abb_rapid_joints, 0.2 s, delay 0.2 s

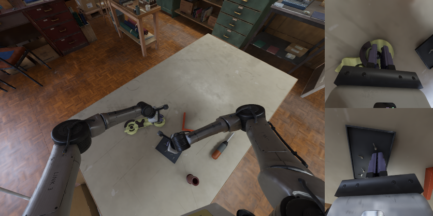R joints 57 39 -106 123 36 -65 -137, 322 -95 20, 15 21 -97, 82 -57 0, 2. L joints 73 9 -111 72 107 -40 -52, 502 -82 37, -13 -50 -86, -97 24 1, 13. Torso joints 363. Base. Head -16 62. Camera 222 -17 734, 45 -13 -88, -27 -96 0
T_ROB_R: MoveAbsJ [56.8,38.6,-106.3,123.4,36.1,-65.2,-137.3], vmax, fine, tool0;
T_ROB_R: g_MoveTo 1.6;
T_ROB_L: MoveAbsJ [72.7,8.7,-111.2,72.4,106.8,-39.5,-51.8], vmax, fine, tool0;
T_ROB_L: g_MoveTo 13.0;
Set_torso [363.3];
Set_base [0.0,0.0,0.0];
Set_head [-15.8,62.0];

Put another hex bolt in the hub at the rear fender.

T_ROB_R: MoveAbsJ [56.6,38.5,-106.4,123.1,35.8,-65.0,-137.3], vmax, fine, tool0;
T_ROB_R: g_MoveTo 0.0;
T_ROB_L: MoveAbsJ [77.6,13.2,-111.9,80.1,107.1,-39.8,-48.7], vmax, fine, tool0;
Set_torso [364.7];
Set_base [0.1,0.0,0.0];
